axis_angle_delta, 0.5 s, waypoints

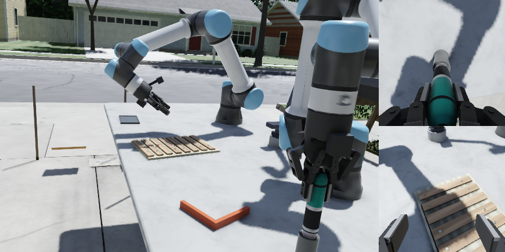R 506 -107 142, -79 21 -57, 26 97 0, 85. L 430 736 189, -2 1 -100, -98 18 2, 30. Camera 846 1185 443, -31 -91 -26, -95 31 7

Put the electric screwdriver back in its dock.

right position: 0.0 0.0 0.0; rotation: -0.17 -0.94 0.30 0.1
left gripper: 6.0
